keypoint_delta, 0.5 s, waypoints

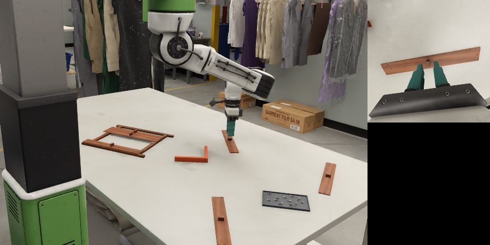R 227 602 1682, 0 100 0, -4 0 100, 27. Base. Camera 644, 1 32 95, 100 -3 0

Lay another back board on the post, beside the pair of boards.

R500524498498499509498499495 B500500500
